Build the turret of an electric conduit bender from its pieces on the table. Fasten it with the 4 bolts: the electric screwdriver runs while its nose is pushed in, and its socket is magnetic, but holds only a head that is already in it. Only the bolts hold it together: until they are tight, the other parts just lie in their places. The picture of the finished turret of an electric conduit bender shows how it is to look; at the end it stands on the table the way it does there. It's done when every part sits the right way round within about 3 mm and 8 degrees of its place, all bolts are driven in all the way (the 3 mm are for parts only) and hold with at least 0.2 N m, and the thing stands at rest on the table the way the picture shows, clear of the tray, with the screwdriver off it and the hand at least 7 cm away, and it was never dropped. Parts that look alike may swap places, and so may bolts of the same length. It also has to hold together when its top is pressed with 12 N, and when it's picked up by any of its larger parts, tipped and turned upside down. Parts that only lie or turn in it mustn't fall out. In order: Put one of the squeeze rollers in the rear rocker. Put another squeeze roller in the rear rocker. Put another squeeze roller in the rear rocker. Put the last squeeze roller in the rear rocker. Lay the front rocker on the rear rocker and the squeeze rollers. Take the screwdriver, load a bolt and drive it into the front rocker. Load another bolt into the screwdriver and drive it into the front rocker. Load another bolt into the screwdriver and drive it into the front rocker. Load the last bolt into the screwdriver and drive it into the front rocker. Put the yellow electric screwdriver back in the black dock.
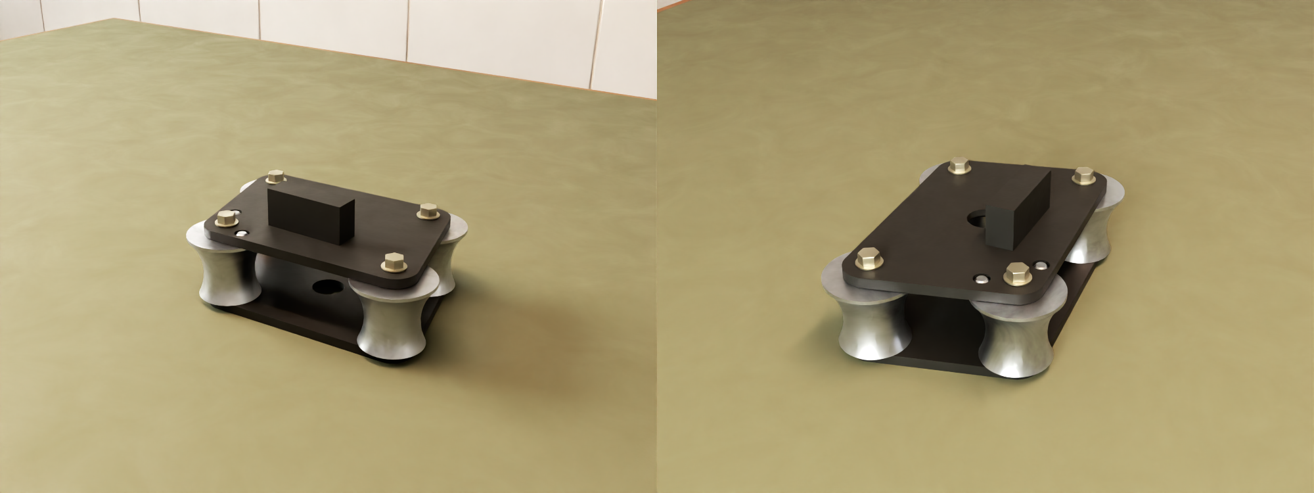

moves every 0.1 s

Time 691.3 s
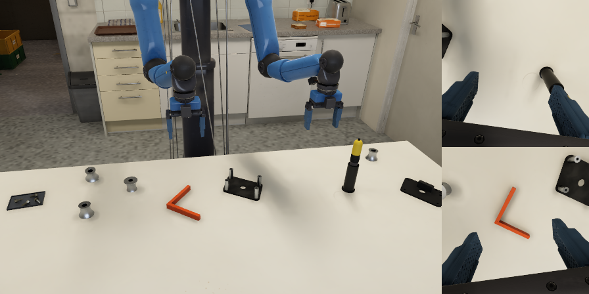C530 R472641517500600501599500517094e438607585 L589641538500600500598500518094e549606602

hold
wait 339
B505495500
B513488500
B520482500
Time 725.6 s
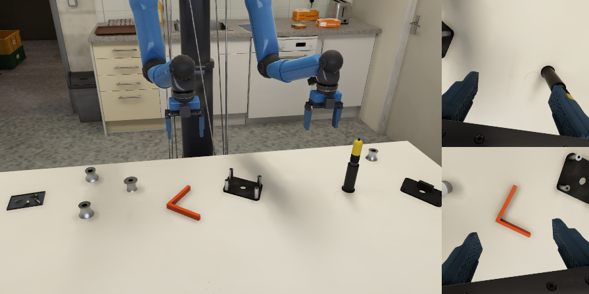C530 R471641515500600500598500517094e437607582 L588641536500600500598500518094e547606599

B521481500
B518484500
B511490500
hold
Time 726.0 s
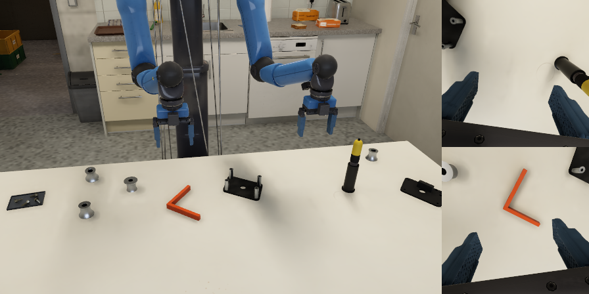C530 R463642503501600501599499517094e431607574 L581642524500600501598499518094e541606590

hold
hold
hold
hold
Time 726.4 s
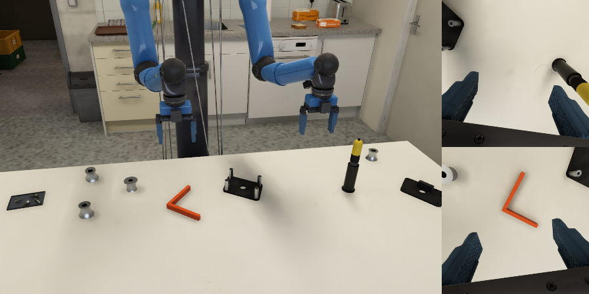C530 R466641507500600500598500517094e431607574 L583641528500600500598500518094e542606591

hold
hold
hold
hold
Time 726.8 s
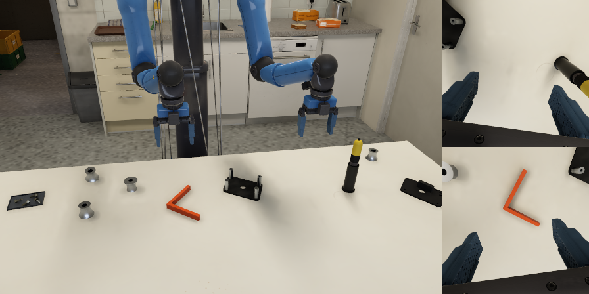C530 R464642505500600501599500517094e431607574 L581642525500600500598500518094e541606590

hold
hold
hold
hold
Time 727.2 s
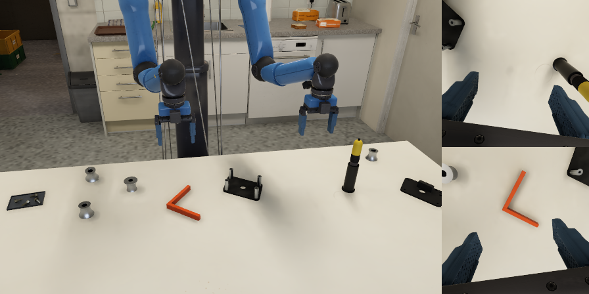C530 R465641506500600500598500517094e431607574 L582641526500600500598500518094e542606591

hold
hold
hold
hold
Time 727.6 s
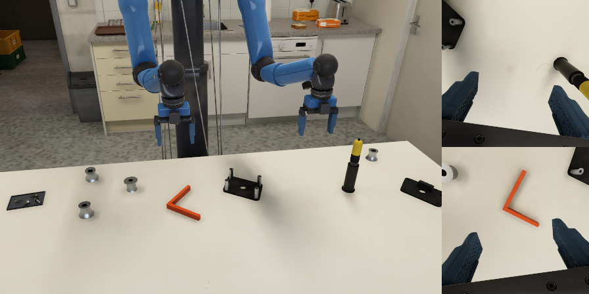C530 R465641505500600501598500517094e431607574 L582641526500600500598500518094e541606591

hold
hold
hold
R498501500500500500468
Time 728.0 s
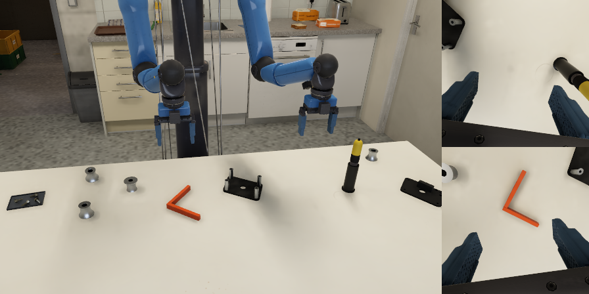C530 R465641505500600501598500517094e431607574 L582641526500600500598500518094e541606591

R491504499
R483508497
R474513494
R466517493
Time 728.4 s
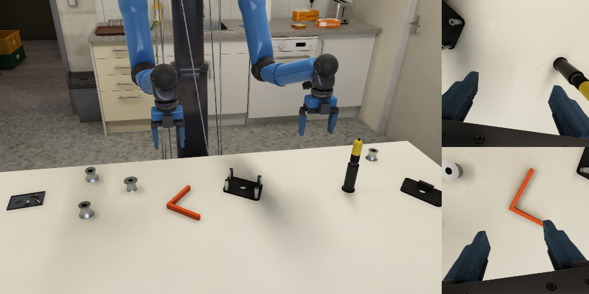C530 R458645504500600501598500517064e428607575 L582642526500600500598500518094e541606591

R461520492
R460521492
R460520491
R459520491
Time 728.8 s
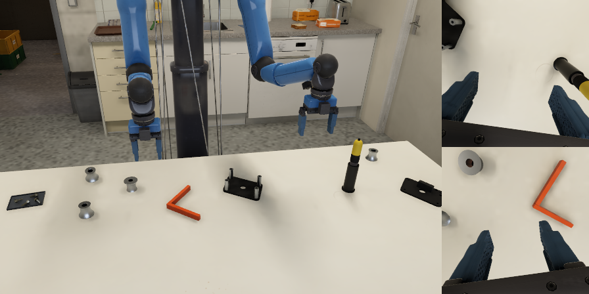C530 R440654500501600501598499517062e423608577 L582642526500600500598500518094e541606591

R459521492
R460521492
R460521491
R460521491
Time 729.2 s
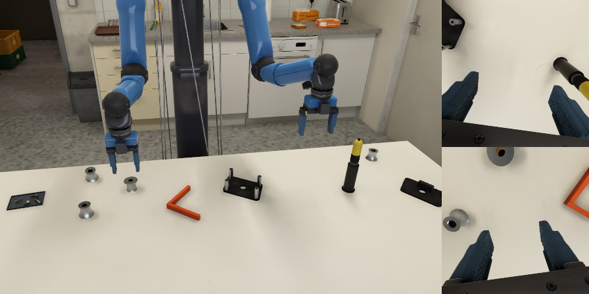C530 R422664496501600501598499517062e419608575 L582642526500600500598500518094e542606591

R460520492
R460519492
R460520491
R461519491
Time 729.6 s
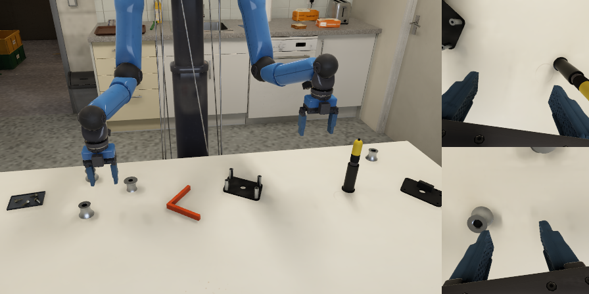C530 R404674492501600501598499517062e414606570 L582642526500600500598500518094e541606591

R463518493
R468515494
R477510495
R486506497
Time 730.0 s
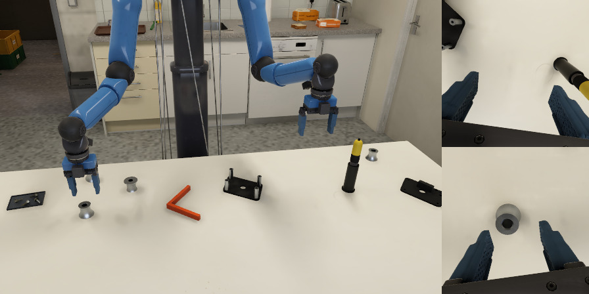C530 R390680488501600501598499517062e409604564 L582642526500600500598500518094e541606591

R494503499
hold
R500499500
hold
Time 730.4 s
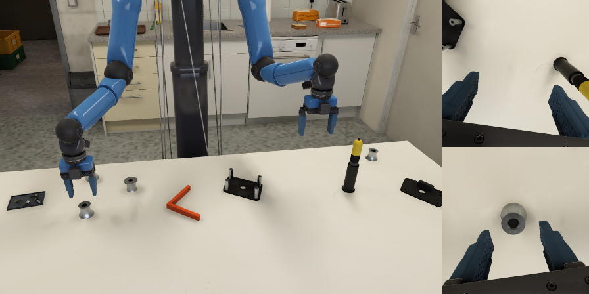C530 R388681488500600500599500517062e408603563 L582642526500600500598500518094e541606591

hold
hold
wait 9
R500500500500500500488
R499504500
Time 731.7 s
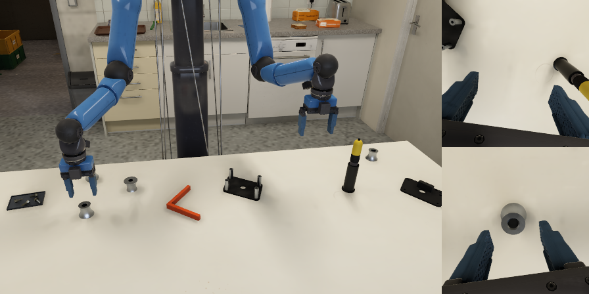C530 R388682488500600500599500517062e408603563 L582642526500600500598500518094e541606591

R498511499
R498516499
R498519499
R499517499
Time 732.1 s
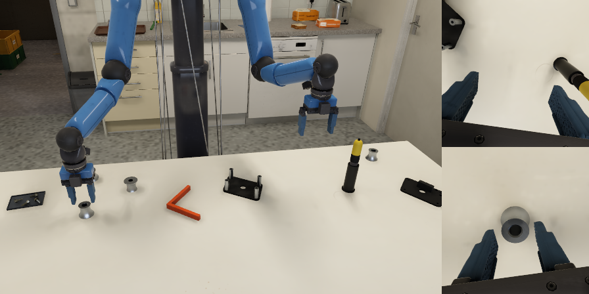C530 R387689488500600501599500517050e407602560 L582642526500600500598500518094e541606591

R500514500
R500513501
R500511500
R500506500
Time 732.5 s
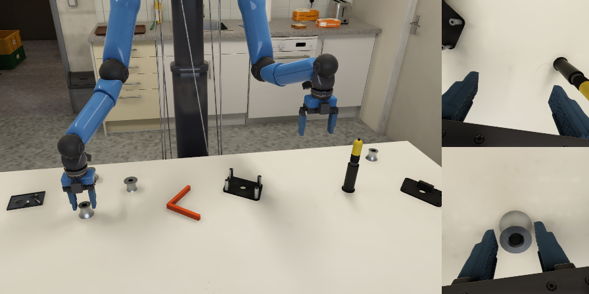C530 R387694488500600501599500517050e406600557 L582642526500600500598500518094e541606591

R500502501
hold
R500500500500500501460
R500500500500500501460
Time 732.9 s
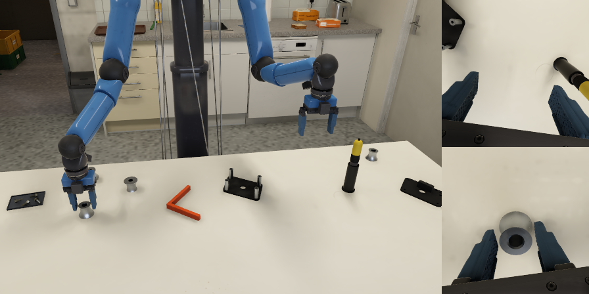C530 R387695488499600500599501517050e406600557 L582642526500600500598500518094e541606591

R500500500500500500460
hold
hold
hold
hold
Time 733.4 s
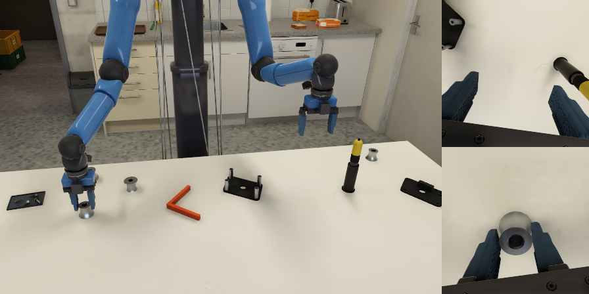C530 R387695488500600501599500517039e406600556 L582642526500600500598500518094e541606591

R500499500500500500490
R500499500500500500490
R500499500500500500490
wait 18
R500498500 L499500500500500500478
R500491500 L493503500500502503500
R500482501 L486508500500504507500
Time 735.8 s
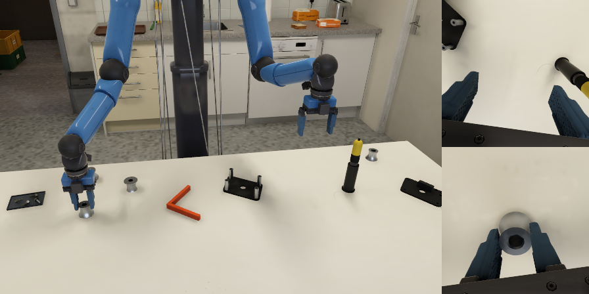C530 R387693487499600501599500517038e407600557 L580642526498600500599502516094e541606591

R502469502500500499500 L478513500500505511500
R506461504500500497500 L470517500499506514500
R519465509501500491500 L466518501499507516500
R532474514503500486500 L465518502499507517500
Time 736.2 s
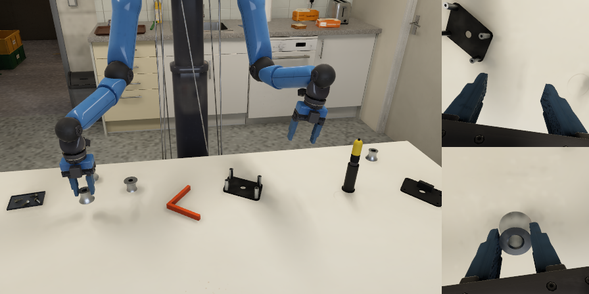C530 R391679490506600501598494517038e409604565 L568649526478598501597522507072e540606592

R538484516503500483500 L464516502499506517500
R540492516503500482500 L464515502499505517500
R540495517503500482500 L464514504499505518500
R540495517503500482500 L464512505499504518500
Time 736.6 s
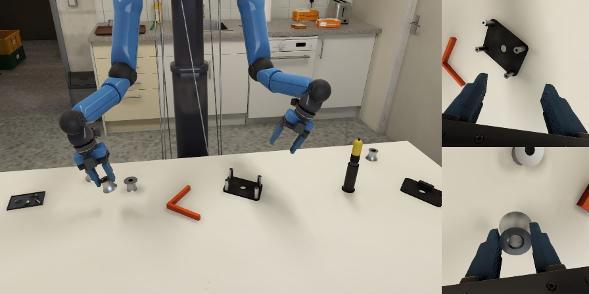C530 R408674497531595506593468516038e410606571 L552657526453588502588547498072e539607594

R540494517503500482500 L465510505499503518500
R539493517503500482500 L465508506499502518500
R539493517503500482500 L465507506499501518500
R540493517503500481500 L466505506499501518500
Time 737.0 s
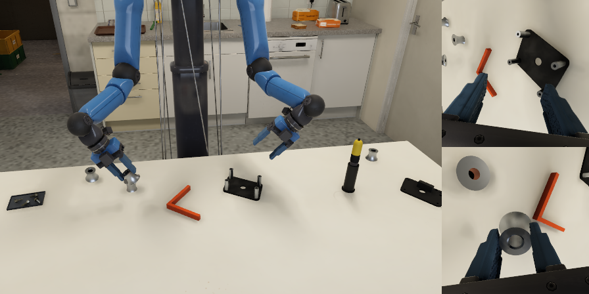C530 R426672505555583510582444514038e412608575 L536661528431572503572569495072e537608595

R540493517503500481500 L467503507499500518500
R539493516503500482500 L468502507499499518500
R538493516503500482500 L470501506500498518500
R538493517503500481500 L471500505500497518500
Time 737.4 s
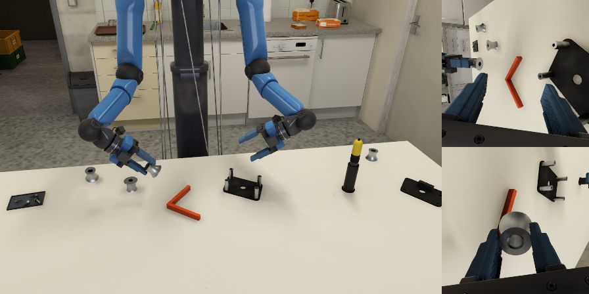C530 R443669512575565514564424511038e414609580 L521662531414550501550586494072e536608597

R538492517503500482500 L473499505500496518500
R538492517503500482500 L474498506500495518500
R538492517503500481500 L476498505501494517500
R537492517503500481500 L478497504501493516500
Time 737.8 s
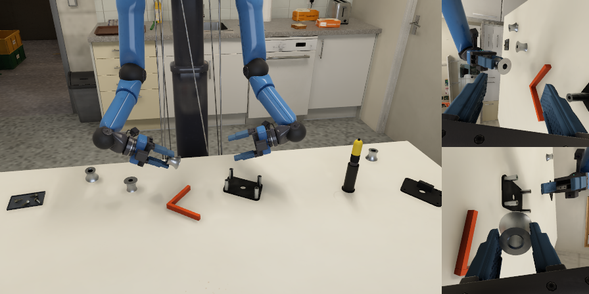C530 R460666520590541516540409508038e416610583 L509662533403525494525597497072e534609599

R536491517503500482500 L480497504501493516500
R536490516503501482500 L483498504501493515500
R534491515503501483500 L487498503501494512500
R531492515503500484500 L491498502501496508500
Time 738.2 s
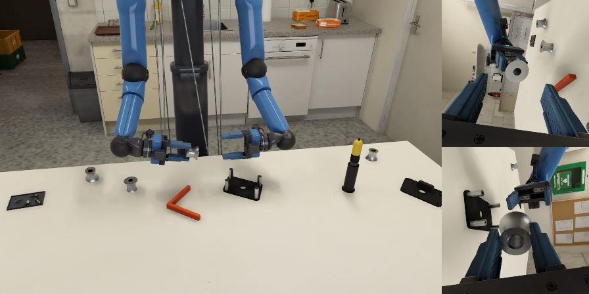C530 R476662527597516517515401503038e418610585 L501660534401503485503600500072e533609600

R525493512503500487500 L496498501501498504500
R517495508502500490500 L499499500
R509498504 L500500500
hold
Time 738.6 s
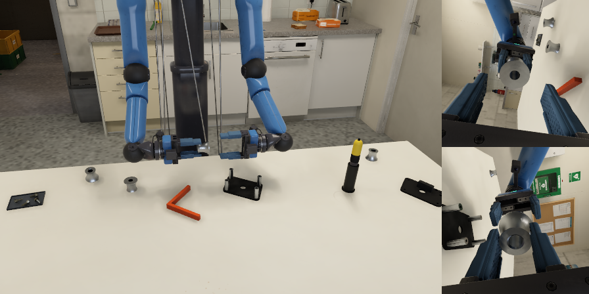C530 R484660531598501518501400500038e420610583 L500660534402500483500600501072e533609600

hold
hold
hold
R500499500500500499500
hold
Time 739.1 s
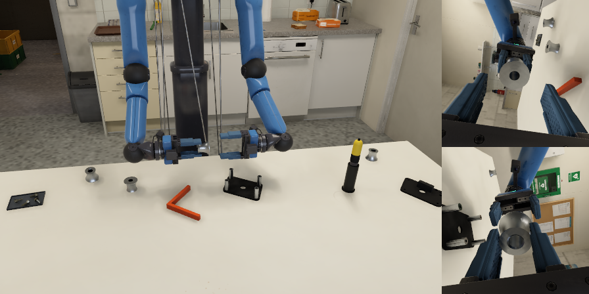C530 R484660531598500518500400500038e420610583 L500660534401500483500600501072e533609600

hold
hold
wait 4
L499500500500500500488
L493499499
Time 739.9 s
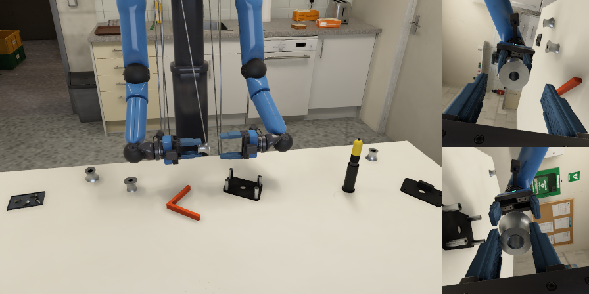C530 R484660531598500518500400500038e420610583 L499660534401500483500600501072e533609600

L486499497
L481499496
L480499496
L482500497
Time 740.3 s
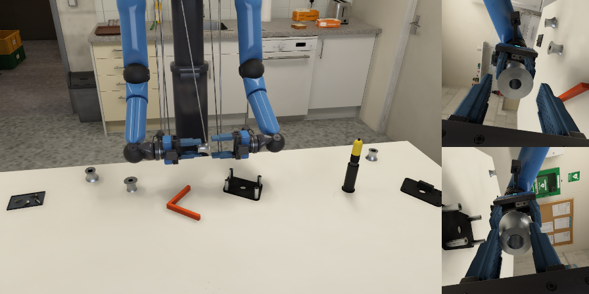C530 R484660531598500518500400500038e420610583 L491660532401500483500600501060e530610601

L485500498
L488500499
L490499499
L494499499
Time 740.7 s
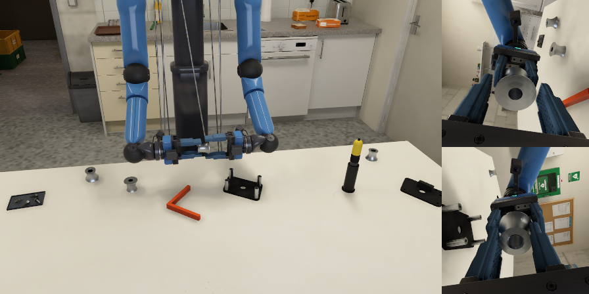C530 R484660531598500518500400500038e420610583 L486660531401500483500600501060e529610602

L498500500
hold
L500500500500500500460
L500500500500500500460
L500499500500500500460
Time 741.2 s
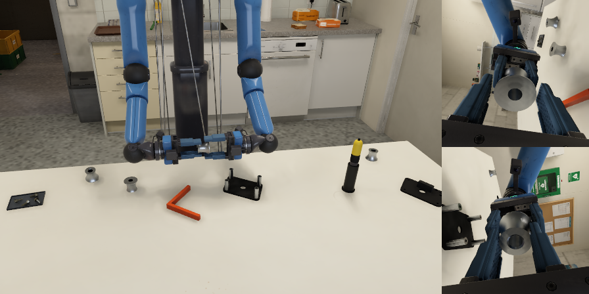C530 R484660531598500518500400500038e420610583 L486660531401500483500600501056e529610601

L500499501500500500460
L500500501500500500490
L500500501500500500490
L500500500500500500490
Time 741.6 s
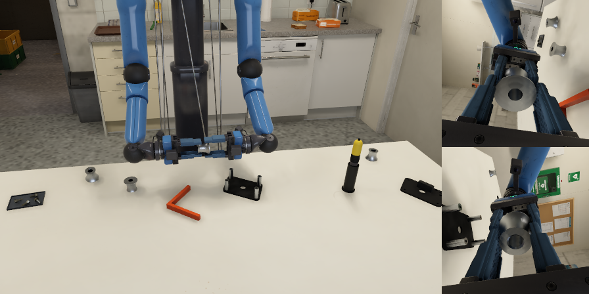C530 R484660531598500518500400500038e420610583 L486660531402500483500600501049e529610602

hold
hold
hold
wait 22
R500499501500500500523
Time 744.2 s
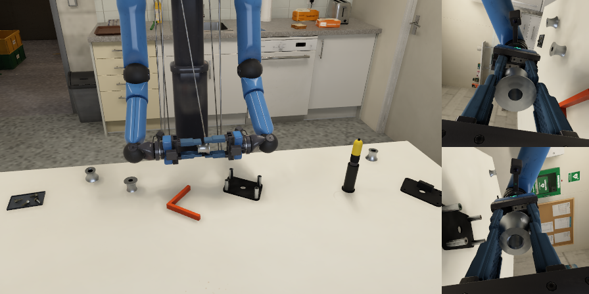C530 R484660531598501518501400500038e420610583 L486660531401500483500600501049e529610602

hold
hold
R500499500
hold
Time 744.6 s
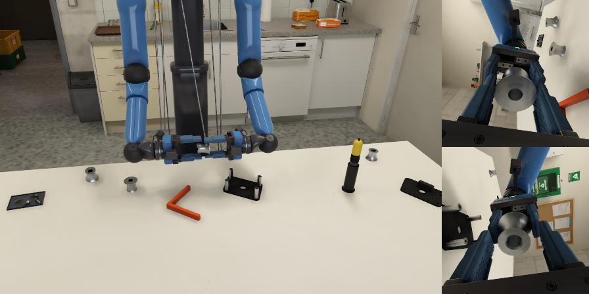C530 R484660531598501518500400500061e420610583 L486660531402500483500600501049e529610602

hold
hold
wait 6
R493500499
R484500498
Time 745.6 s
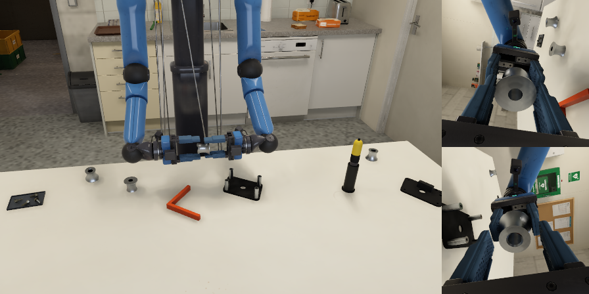C530 R481660530598501518501400500061e419610583 L486660531401500483500600501049e529610602

R472500497499500501500 L507499501
R461502496497499503500 L516499503499501499500
R460504498493498506500 L520501502497503495500
R465506502490496510500 L521504499495506491500
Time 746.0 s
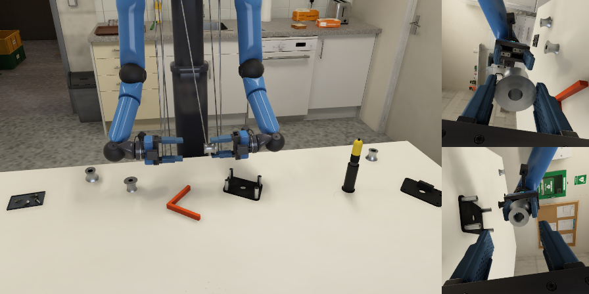C530 R465661529598509519507401508061e416610582 L493661532401505486506600498049e530610601

R469507504488495512500 L519506497494508488500
R471507505487495512500 L514506495494509486500
R471508504487495512500 L512506494494509485500
R471509504488494513500 L511506494493509486500
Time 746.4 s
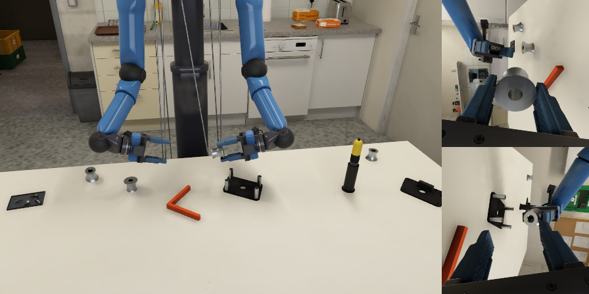C530 R452665530593530522524407528061e415610586 L500664530403526498526596487049e533608596

R471508504489494513500 L511506494493509486500
R470508504489494513500 L512507494494509486500
R470508504489493514500 L513507494494508486500
R470508504489493514500 L512506494493508486500
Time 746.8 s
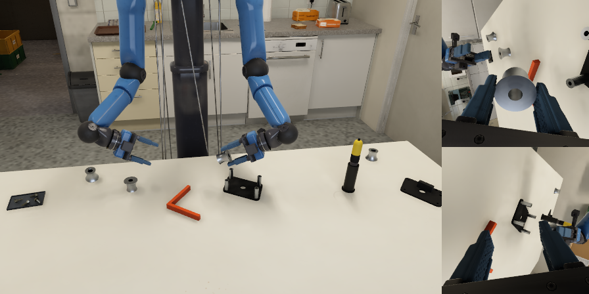C530 R438668532582552524538420546061e414611589 L505668527412547507544586473049e533607592

R469508504490493514500 L512506494493509486500
R468508503491493514500 L513506494493509486500
R467507503491493514500 L513506494494509486500
R466507503491492515500 L513506493494509486500
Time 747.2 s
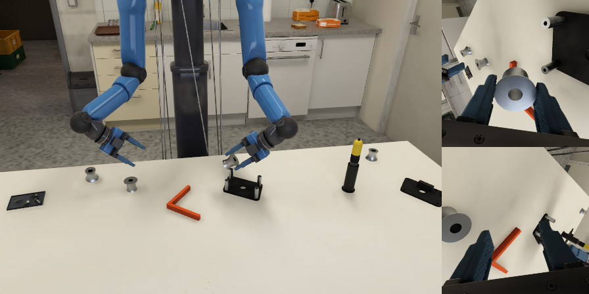C530 R424672533567571522548437561061e415611591 L511671524426566513556571458049e533606590

R466507503492492516500 L513506492493508486500
R466507503493492516500 L514505493493508485500
R466507503494492515500 L514505494494509486500
R465507503495492515500 L514505493494509486500
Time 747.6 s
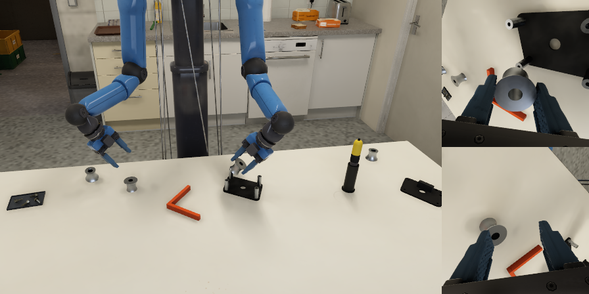C530 R408675534546586521552455573061e415611593 L518674521445582514564553444049e532606588

R465507503495492516500 L514505492493509486500
R465506503496491517500 L514505492493508486500
R464506503497491517500 L514505493493508486500
R464506504498492517500 L514504493493509486500
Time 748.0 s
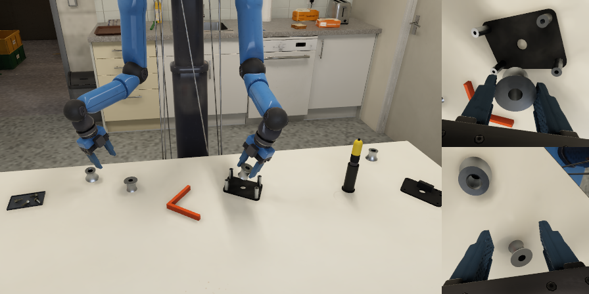C530 R392678535520596519551473581061e415611595 L524676517466593511565532431049e530606588

R465506504499492517500 L514504493494509486500
R466505504500493516500 L514503491494508485500
R472504502501494513500 L514503491493508486500
R480502501501495510500 L513503492494508487500
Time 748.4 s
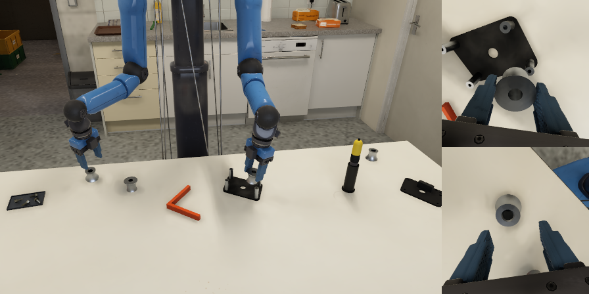C530 R379680536498598521547483586061e416611595 L531678513489599505559511420049e528607589

R489501501500497506500 L510502494495507489500
L507501495496505492500
R499500500 L505500498498503496500
hold
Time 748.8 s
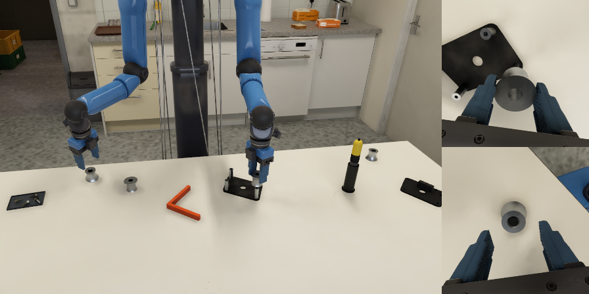C530 R377680536494598520547485587061e416611595 L534679512499600501554501416049e527607590

hold
hold
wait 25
R500502501500500500488 L500500500
R499508502 L500504500499500499500
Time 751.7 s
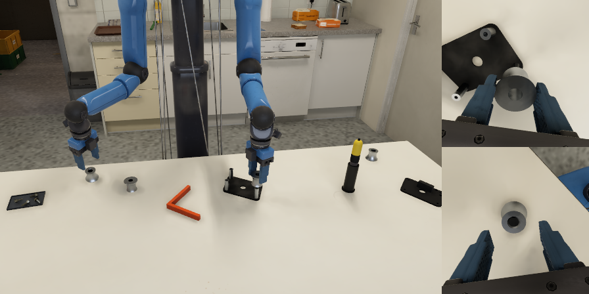C530 R377681536494598520547485587061e416611595 L534679512499600501555501416049e527607590

R498514503 L499507501
R498517503 L499507501
R498518503 L500506500
R498516503 L500506500
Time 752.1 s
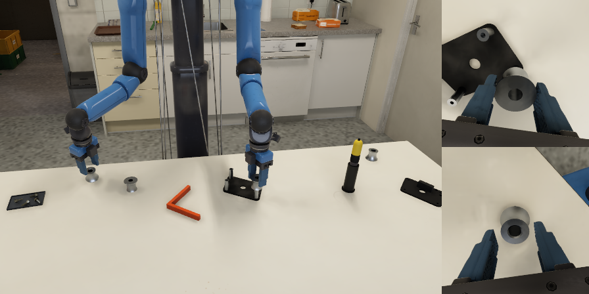C530 R376689537494598521547484587049e415611594 L534683512500600500554500416049e527607590

R499513504 L499507500
R499511504 L499508501
R500509503500499500460 L500510501
R500505501499499500460 L500512501
